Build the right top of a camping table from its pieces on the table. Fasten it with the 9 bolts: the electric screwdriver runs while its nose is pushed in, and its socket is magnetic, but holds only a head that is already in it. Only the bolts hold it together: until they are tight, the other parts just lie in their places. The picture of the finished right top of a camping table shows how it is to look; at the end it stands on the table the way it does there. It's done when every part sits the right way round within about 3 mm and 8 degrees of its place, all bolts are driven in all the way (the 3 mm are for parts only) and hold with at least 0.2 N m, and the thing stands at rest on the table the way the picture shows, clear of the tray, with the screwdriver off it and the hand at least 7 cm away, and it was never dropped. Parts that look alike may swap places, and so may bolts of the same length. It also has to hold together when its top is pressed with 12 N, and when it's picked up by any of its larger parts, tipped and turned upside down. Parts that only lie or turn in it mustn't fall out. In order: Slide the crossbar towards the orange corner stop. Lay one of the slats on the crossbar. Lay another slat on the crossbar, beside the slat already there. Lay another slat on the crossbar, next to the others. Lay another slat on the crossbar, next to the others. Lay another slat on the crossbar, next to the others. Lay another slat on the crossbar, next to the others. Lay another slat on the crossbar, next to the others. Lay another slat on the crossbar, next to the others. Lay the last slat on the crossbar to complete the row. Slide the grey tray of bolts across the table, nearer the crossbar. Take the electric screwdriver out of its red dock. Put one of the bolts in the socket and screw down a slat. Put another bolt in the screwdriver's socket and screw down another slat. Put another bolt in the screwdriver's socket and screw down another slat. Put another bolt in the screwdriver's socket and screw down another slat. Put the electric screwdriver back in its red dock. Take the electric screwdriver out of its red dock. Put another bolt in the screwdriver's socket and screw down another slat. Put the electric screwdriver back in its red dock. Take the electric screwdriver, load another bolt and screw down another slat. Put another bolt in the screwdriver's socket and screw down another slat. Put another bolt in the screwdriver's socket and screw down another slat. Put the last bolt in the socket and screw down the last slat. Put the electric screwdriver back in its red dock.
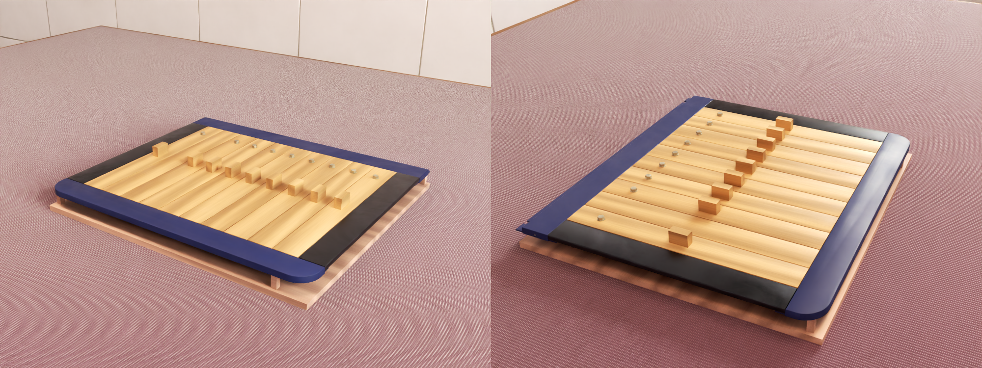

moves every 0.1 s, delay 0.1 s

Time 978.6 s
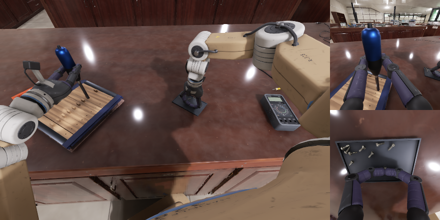C550 R530638370501600501574500433000t500492627i500506627e567548338 L429573351519510598598496481023t500494651i500455656e430602241 E472550

Lt503446451i497572482
Rt500510494i500484489 Lt503446452i497572482
R500499498 Lt503446451i497572482
Ri500483488 Lt503446452i497572482
Rt500511493i500482487 Lt503446451i497572482
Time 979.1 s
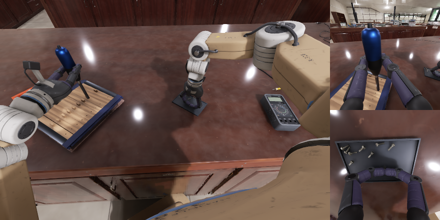C550 R530638370501600501574500433000t500492627i500506628e567548338 L429573351519510598598496481023t500494651i500455656e430602241 E472550

Lt503446452i497572482
R501499498 Lt503446451i497572482
Lt503446452i497572482
Lt503446451i497572482
Lt503446452i497572482
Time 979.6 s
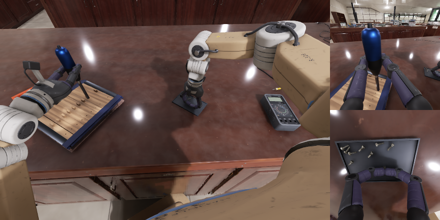C550 R530638370501600501574500433000t500493627i500506628e567548338 L429573351519510598598496481023t500494651i500455656e430602241 E472550

Lt503446451i497572482
Lt503446452i497572482
R500498498 Lt503446451i497572482
Lt503446452i497572482
R500498499 Lt503446451i497572482
Ri500481486 Lt503446452i497572482
Rt500512492i500480485 Lt503446451i497572482
Ri500480484 Lt503446452i497572482
R500498498 Lt503446451i497572482
Rt500513493i500480486 Lt503446452i497572482
R500497498t500510494i500483488 Lt503446451i497572482
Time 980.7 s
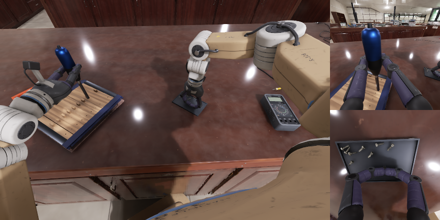C550 R530638370501600501574500433000t500493627i500506628e567548338 L429573351519510598598496481023t500494651i500455656e430602241 E472550

R500496498t500508496i500486491 Lt503446452i497572482
R500496498t500505497i500489493 Lt503446451i497572482
R500495499t500503498i500493495 Lt503446452i497572482
R500493499t500501500i500496498 Lt503446451i497572482
R500492498e497493500 Lt503446452i497572482
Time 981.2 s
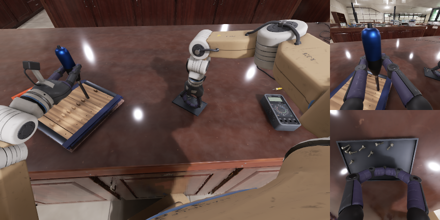C550 R530637370501600501574500433000t500493628i500506629e568547338 L429573351519510598598496481023t500494651i500455656e430602241 E472550

R500493498i500496497 Lt503446451i497572482
R499493498t500503498i500494496 Lt503446452i497572482
Rt500504498i500493496 Lt503446451i497572482
R500496499i500493495 Lt503446452i497572482
Rt500505498i500492495 Lt503446451i497572482
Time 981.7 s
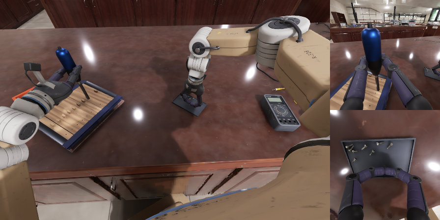C550 R530635370501600501574500433000t500492629i500506629e568545338 L429574351519510598598496481023t500494651i500455656e430603241 E472550

R500498498t500505497i500491494 Lt503446452i497572482
Ri500490494 Lt503446451i497572482
Rt500506497i500489493 Lt503446452i497572482
Rt500506496i500489492 Lt503446451i497572482
Rt500507495i500488491 Lt503446452i497572482
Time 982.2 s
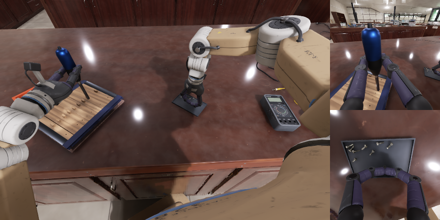C550 R530635370501600501574500433000t500493629i500506630e568545338 L429574351519510598598496481023t500494651i500455656e430603241 E472550

Rt500508495i500487491 Lt503446451i497572482
Ri500486490 Lt503446452i497572482
Rt500509495i500485490 Lt503446451i497572482
Rt500509494i500485489 Lt503446452i497572482
Rt500510494i500484488 Lt503446451i497572482
Rt500510493i500483487 Lt503446452i497572482
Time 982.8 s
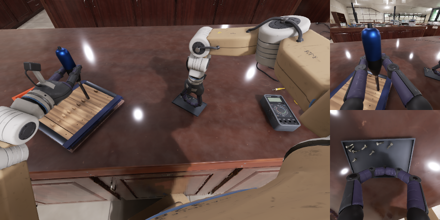C550 R530635370501600501574500433000t500493629i500506630e568545338 L429574351519510598598496481023t500494651i500455656e430603241 E472550

Lt503446451i497572482
Rt500511492i500482486 Lt503446452i497572482
Ri500481485 Lt503446451i497572482
Rt500512492 Lt503446452i497572482
Ri500480484 Lt503446451i497572482
Rt500512491i500479483 Lt503446452i497572482
Rt500513491 Lt503446451i497572482
Rt500513490i500478482 Lt503446452i497572482
Rt500514490i500477481 Lt503446451i497572482
Lt503446452i497572482
Rt500514489i500476480 Lt503446451i497572482
Rt500515489i500476479 Lt503446452i497572482
Rt500515488i500475478 Lt503446451i497572482
Lt503446452i497572482
Lt503446451i497572482
R500500499 Lt503446452i497572482
R500502499 Lt503446451i497572482
R499504498 Lt503446452i497572482
R499504498 Lt503446451i497572482
R500503498 Lt503446452i497572482
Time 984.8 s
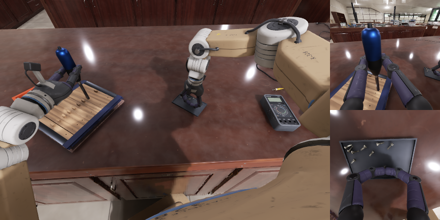C550 R530637370501600501574500433000t500493629i500506630e567546338 L429574351519510598598496481023t500494651i500455656e430603241 E472550

R500501499 Lt503446451i497572482
Lt503446452i497572482
Rt500515489 Lt503446451i497572482
R500498498 Lt503446452i497572482
Lt503446451i497572482
Rt500513491i500478482 Lt503446452i497572482
Rt500506496i500490493 Lt503446451i497572482
Rt500499500i500501500 Lt503446452i497572482
Rt500497500i500503500 Lt503446451i497572482
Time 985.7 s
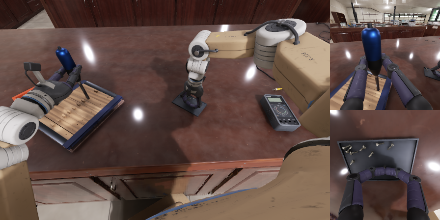C550 R530638370501600501574500433000t500493629i500506630e567547338 L429574351519510598598496481023t500494651i500455656e430603241 E472550

Rt500495500i500505500 Lt503446452i497572482
Rt500492500i500508500 Lt503446451i497572482
Lt503446452i497572482
Ri500504501 Lt503446451i497572482
Rt500499501 Lt503446452i497572482
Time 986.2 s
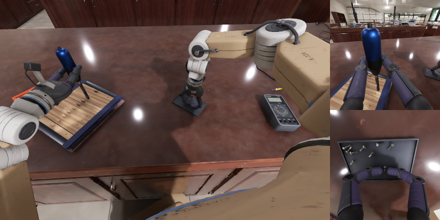C550 R530638370501600501574500433011t500485629i500513630e567547338 L429574351519510598598496481023t500494651i500455656e430603241 E472550

R500497498 Lt503446451i497572482
R500495498 Lt503446452i497572482
R499494498 Lt503446451i497572482
R499493498 Lt503446452i497572482
R500493498 Lt503446451i497572482
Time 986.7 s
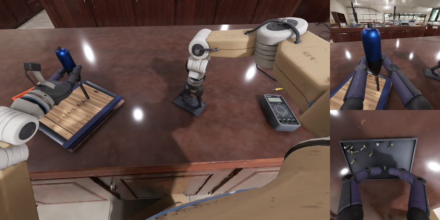C550 R530637370501600501574500433014t500484630i500515631e567546338 L429574351519510598598496481023t500494651i500455656e430603241 E472550

R500494498 Lt503446452i497572482
Lt503446451i497572482
Lt503446452i497572482
R500498499 Lt503446451i497572482
Lt503446452i497572482
Lt503446451i497572482
Lt503446452i497572482
